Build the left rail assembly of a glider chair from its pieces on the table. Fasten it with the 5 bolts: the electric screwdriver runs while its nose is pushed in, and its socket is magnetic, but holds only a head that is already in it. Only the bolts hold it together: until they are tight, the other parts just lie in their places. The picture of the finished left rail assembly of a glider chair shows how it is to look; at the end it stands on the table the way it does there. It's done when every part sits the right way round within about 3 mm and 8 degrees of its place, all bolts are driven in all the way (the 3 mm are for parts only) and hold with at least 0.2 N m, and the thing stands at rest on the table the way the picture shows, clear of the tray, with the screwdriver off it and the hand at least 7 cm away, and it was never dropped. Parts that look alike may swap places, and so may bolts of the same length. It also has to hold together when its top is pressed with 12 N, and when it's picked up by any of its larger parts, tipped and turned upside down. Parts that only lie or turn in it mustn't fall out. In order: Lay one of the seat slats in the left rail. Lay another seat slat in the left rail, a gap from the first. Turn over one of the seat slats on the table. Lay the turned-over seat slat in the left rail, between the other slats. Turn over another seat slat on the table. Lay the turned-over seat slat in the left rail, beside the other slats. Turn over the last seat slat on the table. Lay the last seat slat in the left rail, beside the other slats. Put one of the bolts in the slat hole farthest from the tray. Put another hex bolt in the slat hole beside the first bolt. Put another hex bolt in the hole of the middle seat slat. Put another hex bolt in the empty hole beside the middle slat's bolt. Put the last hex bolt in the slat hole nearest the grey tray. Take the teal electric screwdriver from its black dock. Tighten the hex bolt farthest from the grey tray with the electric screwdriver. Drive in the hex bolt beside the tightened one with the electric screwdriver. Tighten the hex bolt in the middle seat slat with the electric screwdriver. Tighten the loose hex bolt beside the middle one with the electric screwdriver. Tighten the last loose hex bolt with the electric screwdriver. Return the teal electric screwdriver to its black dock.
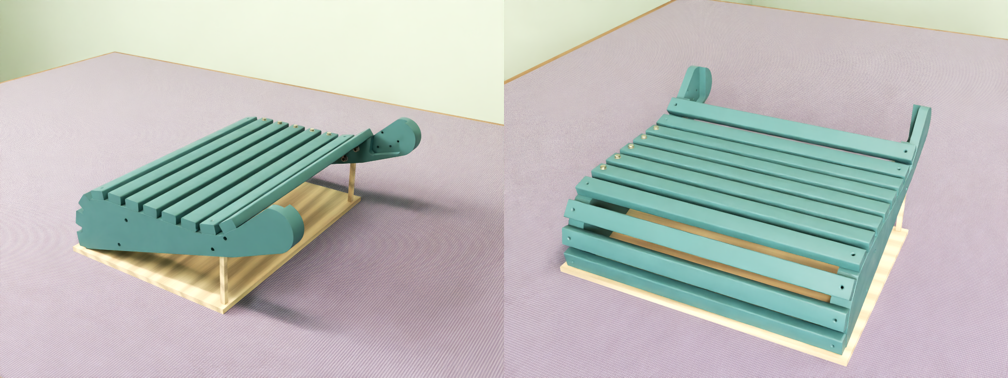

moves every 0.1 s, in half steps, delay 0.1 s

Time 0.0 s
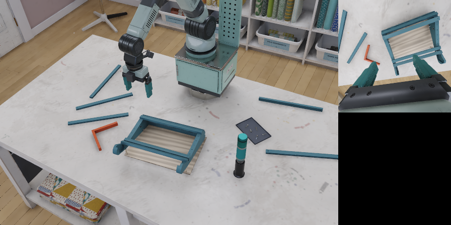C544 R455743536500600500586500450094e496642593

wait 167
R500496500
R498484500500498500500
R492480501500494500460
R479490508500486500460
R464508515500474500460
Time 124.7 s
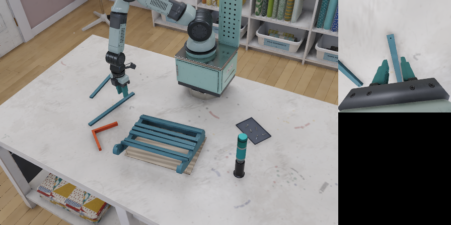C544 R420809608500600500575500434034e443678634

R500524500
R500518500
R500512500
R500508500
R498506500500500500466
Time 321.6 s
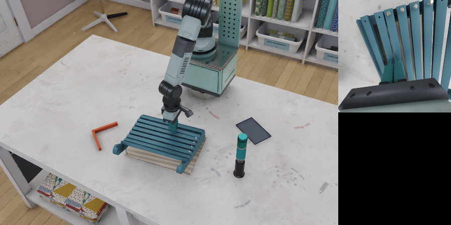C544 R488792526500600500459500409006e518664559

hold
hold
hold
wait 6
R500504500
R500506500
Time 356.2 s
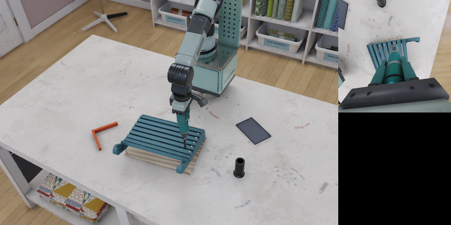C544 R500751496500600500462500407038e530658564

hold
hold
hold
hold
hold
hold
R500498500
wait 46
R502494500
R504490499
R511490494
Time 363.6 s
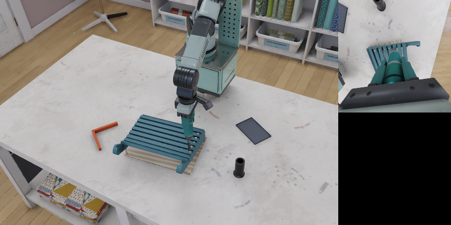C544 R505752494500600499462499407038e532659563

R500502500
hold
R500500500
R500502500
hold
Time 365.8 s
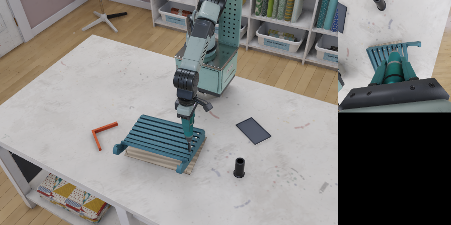C544 R505754494500600500462500407038e532659563

R500506500
hold
hold
hold
hold
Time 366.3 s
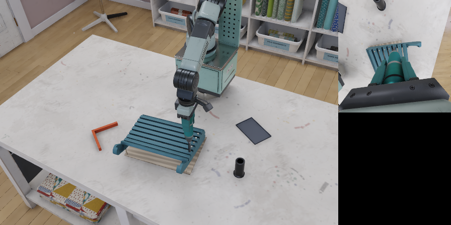C544 R505754494500600500462500407038e532660563

hold
R500506500
hold
hold
hold
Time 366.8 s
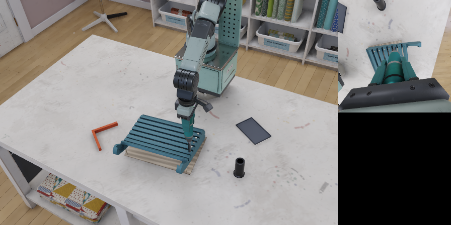C544 R505755494500600500462500407038e532660563

hold
hold
Re484496501
hold
hold
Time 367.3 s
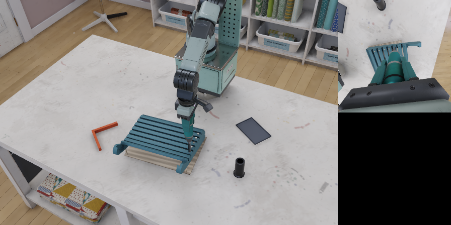C544 R505755494500600500462500407038e530659563

R500504500
R500506500
hold
R500506500
R500506500
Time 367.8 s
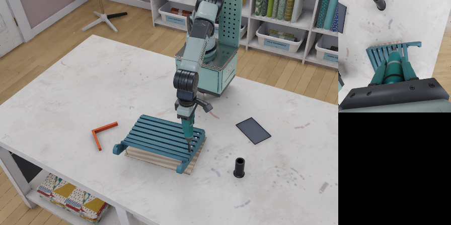C544 R505755494500600500462500407038e530659563

R500508500
hold
hold
R500506500
hold
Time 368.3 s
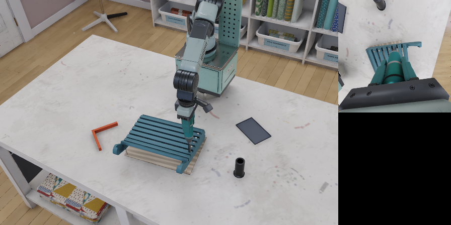C544 R505755494500600500462500407038e530659563

R500508500
hold
hold
hold
R500508500
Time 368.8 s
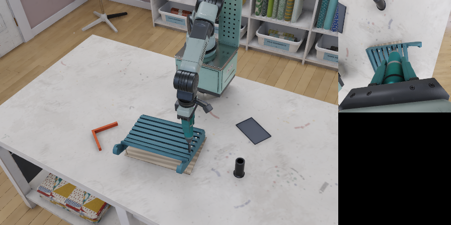C544 R505756494500600500462500407038e530659562

hold
hold
hold
R500508500
hold
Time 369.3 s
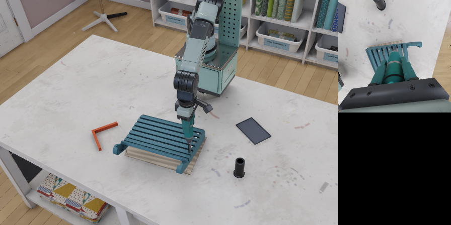C544 R505756494500600500462500407038e530660562

hold
hold
R500508500
hold
hold
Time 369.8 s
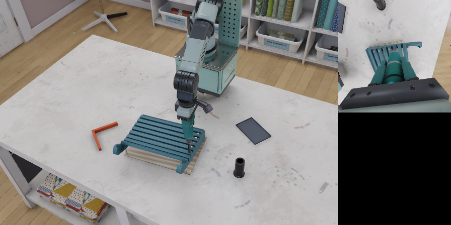C544 R505756494500600500462500407038e530660562

hold
hold
R500508500
hold
hold
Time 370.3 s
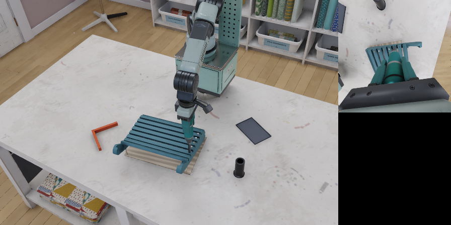C544 R505756494500600500462500407038e530660562

hold
hold
R500508500
hold
hold
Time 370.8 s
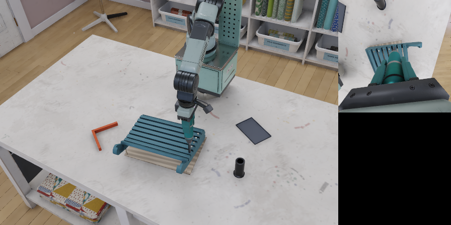C544 R505756494500600500462500407038e530660562

hold
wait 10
Re478496502
hold
hold
hold
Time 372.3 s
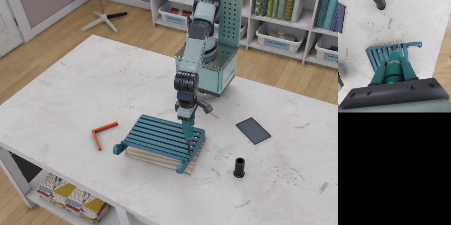C544 R505756494500600500462500407038e527659563

hold
hold
hold
hold
hold
hold
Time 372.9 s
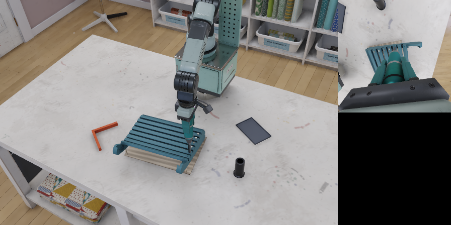C544 R505756494500600500462500407038e527659563

hold
hold
hold
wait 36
R500504500
R500490500
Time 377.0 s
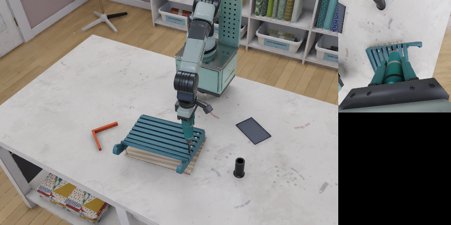C544 R505756494500600500462500407038e527659563

R501476504
R500470512
R500466522
R505472530
R509486529
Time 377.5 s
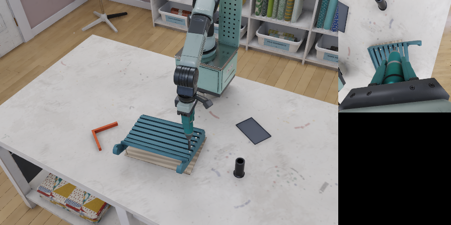C544 R505751497500600499462499407038e528654568

R511504518
R510516508
R507512503
hold
hold
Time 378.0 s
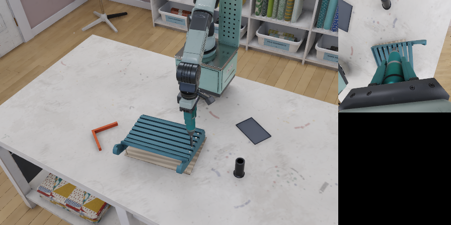C544 R508752501500600499462499407038e529653569

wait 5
R500498500
R502500498
hold
R502500498
R500502500
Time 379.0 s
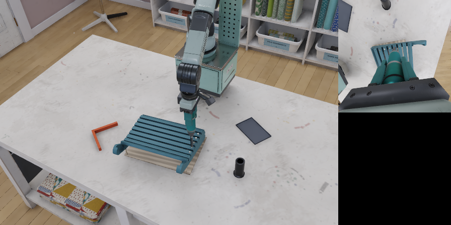C544 R508753500500600499462499407038e529653569

R500504500
hold
R500498500
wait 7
R500500500
R500504500
hold
R500504500
R500504500
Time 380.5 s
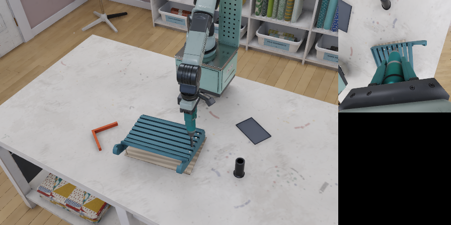C544 R508754500500600499462500407038e529654568

hold
R500506500
hold
hold
hold
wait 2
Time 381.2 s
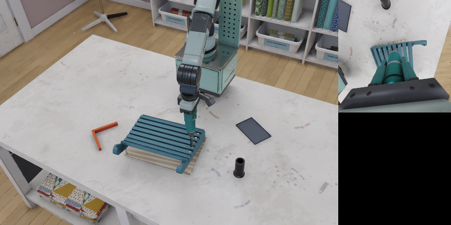C544 R508754500500600500462500407038e529654568

hold
R500502500
R500504500
hold
hold
hold
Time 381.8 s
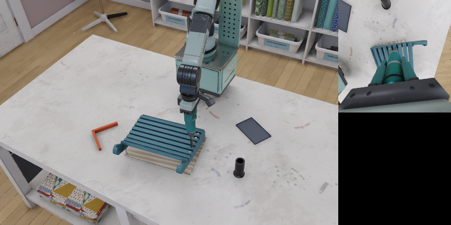C544 R508754500500600500462500407038e529654568

hold
hold
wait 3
R500504500
R500506500
hold
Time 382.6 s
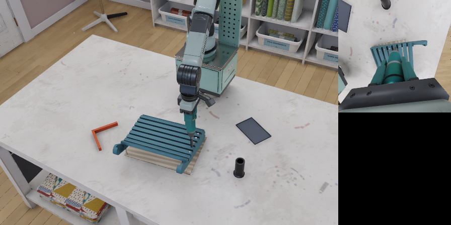C544 R508754500500600500462500407038e529654568

R500506500
R500506500
hold
R502506500
R502508500
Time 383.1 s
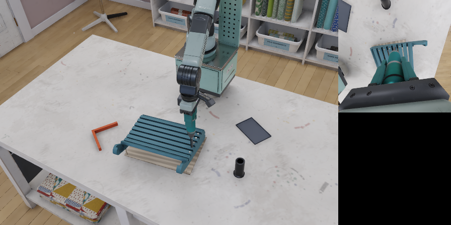C544 R508755500500600500462500407038e529654568

hold
R500506500
hold
hold
R500506500
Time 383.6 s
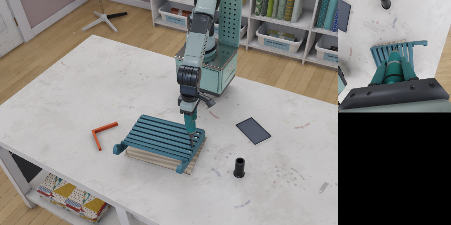C544 R508755500500600500462500407038e529654568

hold
hold
R500506500
R500508500
hold
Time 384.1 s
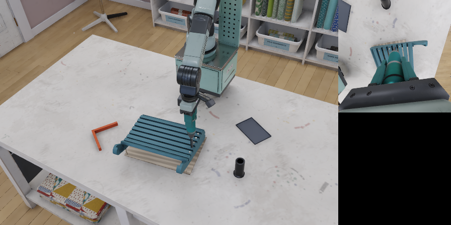C544 R508755500500600500462500407038e529654567

hold
hold
hold
hold
hold
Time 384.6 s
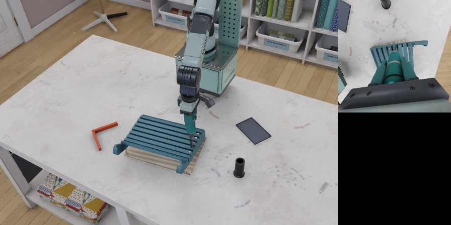C544 R508755500500600500462500407038e529655567

hold
R502506500
hold
R500508500
hold
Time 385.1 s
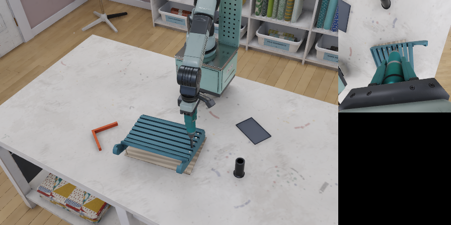C544 R508756500500600500462500407038e529655567

R500506500
hold
hold
hold
hold
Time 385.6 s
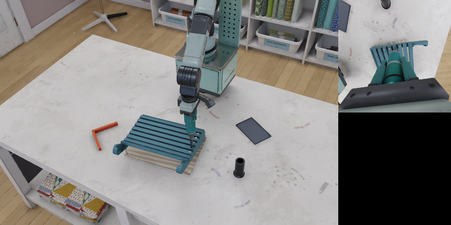C544 R508756500500600500462500407038e529655567

R500508500
hold
hold
hold
hold
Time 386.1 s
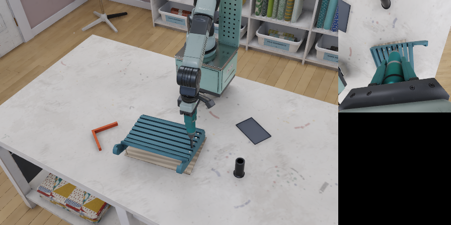C544 R508756500500600500462500407038e529655567

hold
hold
hold
hold
R502506500
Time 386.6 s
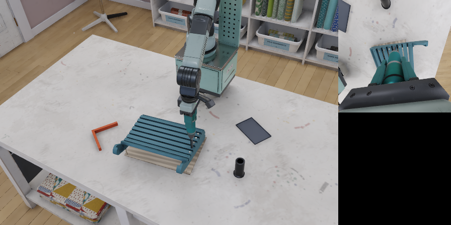C544 R508756500500600500462500407038e529655567

hold
R500508500
R500506500
hold
R502506500
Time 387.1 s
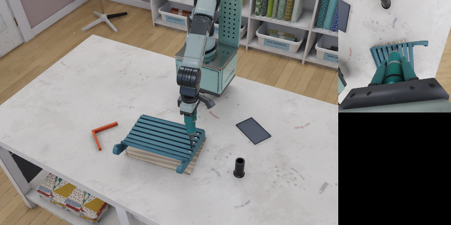C544 R508756500500600500462500407038e529655567

hold
hold
hold
hold
hold
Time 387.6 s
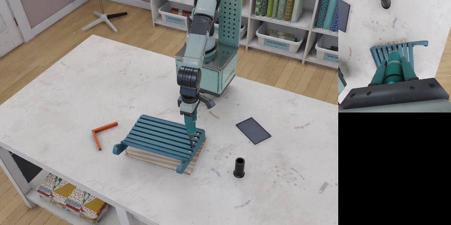C544 R508756500500600500462500407038e529655567

hold
hold
Re488500500
hold
R500506500
hold
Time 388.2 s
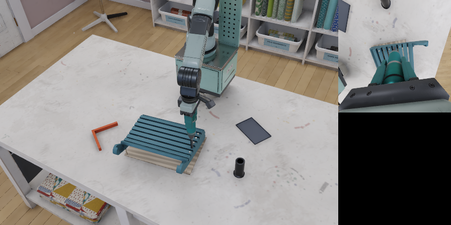C544 R508756500500600500462500407038e528655567

hold
hold
hold
hold
hold
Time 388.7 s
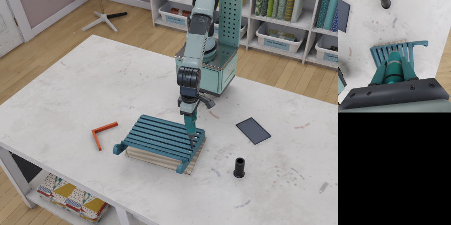C544 R508756500500600500462500407038e528655567

hold
hold
hold
hold
hold
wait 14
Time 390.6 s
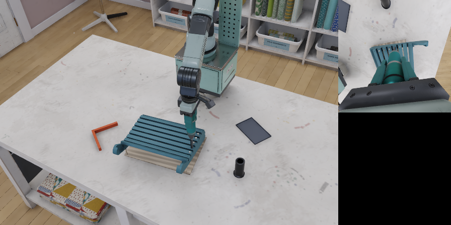C544 R508756500500600500462500408038e528655567

hold
hold
hold
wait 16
R500502500
R500490502
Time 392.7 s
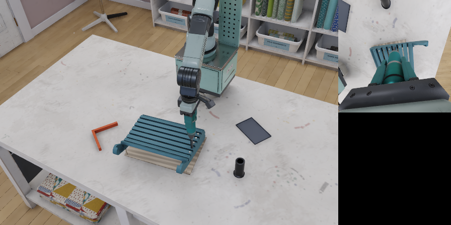C544 R508756500500600500462500408038e527655567

R501478504
R502470512
R502464520
R505470526
R509484527
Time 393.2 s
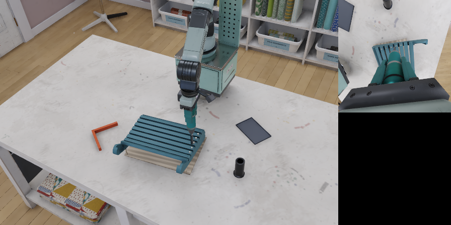C544 R508750504500600499462499407038e528650572

R513504518
R509516506
R506512501
hold
hold
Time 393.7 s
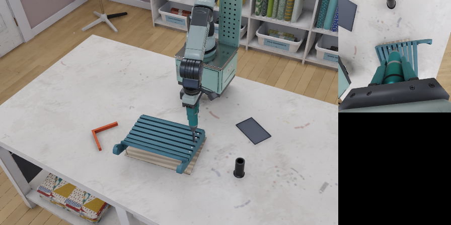C544 R510752507500600499462500407038e529650573

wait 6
R498498500
R498500500
R498504500
hold
R500502500
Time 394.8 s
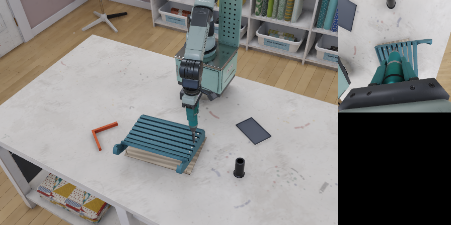C544 R510753507500600499462499407038e529650573

R500502500
hold
R500498500
hold
hold
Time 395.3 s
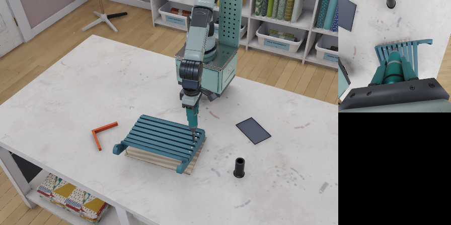C544 R510753507500600499462500407038e529650573

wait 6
R500502500
R500504500
R500506500
R500506500
hold
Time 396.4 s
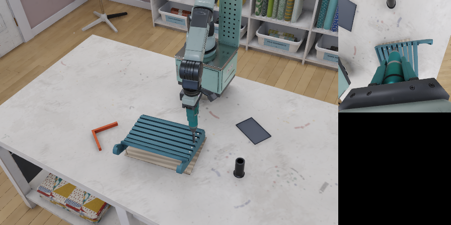C544 R510754507500600500462500407038e528650572

R500504500
hold
R502506500
hold
hold
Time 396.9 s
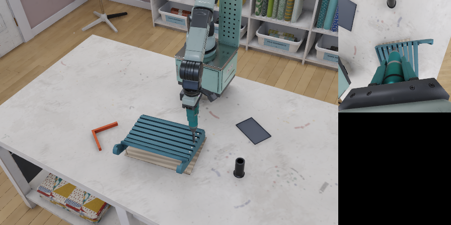C544 R510754506500600500462500407037e529650572

hold
hold
R500504500
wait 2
R500504500
hold
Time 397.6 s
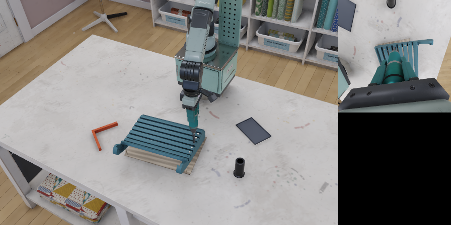C544 R510754507500600500462500407038e529650572

hold
hold
hold
hold
hold
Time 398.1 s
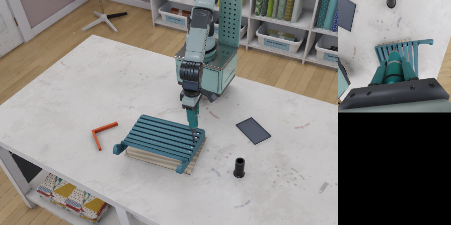C544 R510754507500600500462500407038e529650572

R500504500
R500506500
hold
R500506500
hold
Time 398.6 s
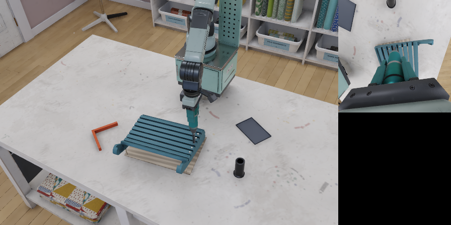C544 R510755507500600500462500407038e529651572

R500506500
R500506500
hold
R500508500
hold
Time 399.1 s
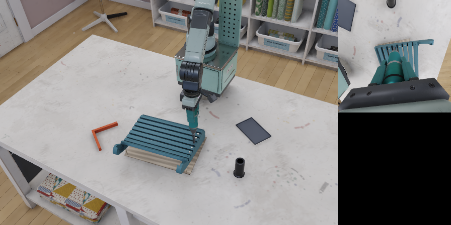C544 R510755507500600500462500407038e529651572

hold
hold
hold
hold
R500506500
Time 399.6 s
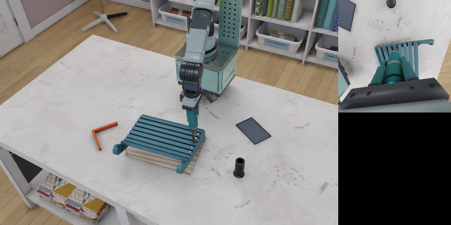C544 R510755507500600500462500407038e529651572

R500508500
hold
hold
hold
hold
